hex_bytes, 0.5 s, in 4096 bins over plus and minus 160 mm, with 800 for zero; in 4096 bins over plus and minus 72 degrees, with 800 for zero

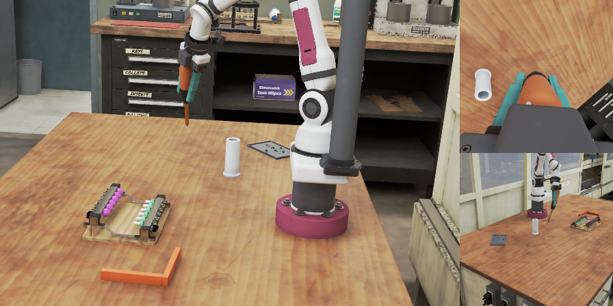R -98 419 1761, -19 92 35, -63 -38 68, 32. Camera 652, 1 31 95, 100 -5 0

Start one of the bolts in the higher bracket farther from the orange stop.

D966B269990295470FFFF
